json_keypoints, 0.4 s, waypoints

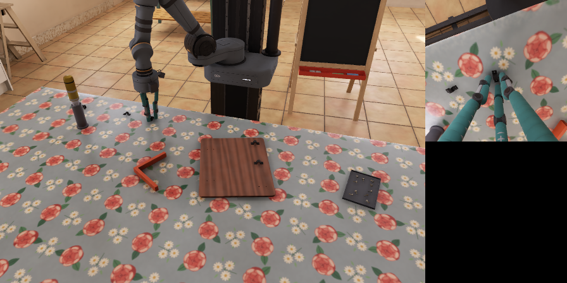R 366 -258 19, 0 0 -100, -42 91 -1, 25. Base. Camera 1396 363 766, -76 -25 -60, -31 95 -1
{"arm": {"points": [365.0, -257.2, 139.2, 375.0, -277.9, 19.3, 356.2, -237.5, 19.1]}, "base": [0.0, 0.0, 0.000]}

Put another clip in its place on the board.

{"arm": {"points": [366.1, -257.8, 139.4, 372.4, -271.9, 19.4, 359.4, -243.3, 19.4]}, "base": [0.0, 0.5, 0.000]}
